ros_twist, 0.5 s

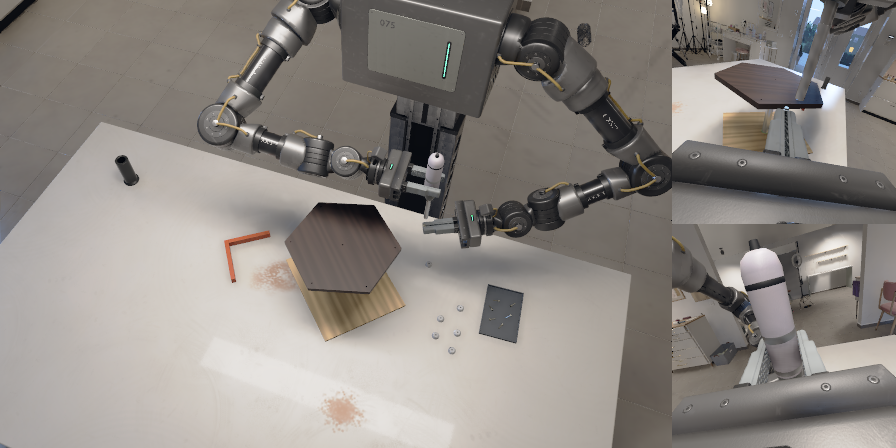R 337 142 384, -9 100 0, 100 9 0, 34. L 345 141 221, 43 -90 -11, -90 -43 0, 2. Base. Camera 1138 277 1402, -50 -24 -83, -40 92 -3

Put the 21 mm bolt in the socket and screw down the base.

right_twist: {linear: {x: 0.000, y: 0.000, z: 0.000}, angular: {x: 0.00, y: 0.00, z: 0.00}}
right_gripper: {position: 0.000}
left_twist: {linear: {x: -0.015, y: -0.008, z: 0.000}, angular: {x: 0.00, y: 0.00, z: 0.00}}
left_gripper: {position: 0.004}
cmd_vel: {linear: {x: 0.000, y: 0.000}, angular: {z: 0.000}}
